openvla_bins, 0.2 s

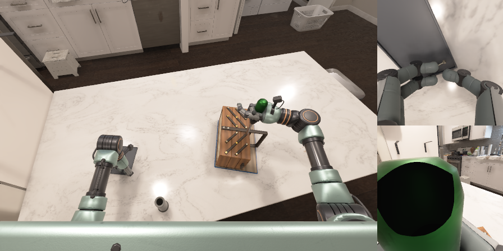R 193 -75 637, -94 -26 22, 34 -78 53, 0, tips 0 6 136, 12 -30 59, -12 -31 60. L -305 215 779, -9 62 78, 83 48 -29, 6, tips 0 12 130, 12 -11 130, -12 -11 130. Base. Head 0 56. Camera 786, 0 -56 -83

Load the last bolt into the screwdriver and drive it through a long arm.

128 128 128 128 128 128 0 128 128 128 128 128 128 128 128 128 128 129 130 128 126 126 12 128 128 128 128 128 128 128 128 128 128 128 128 128 128
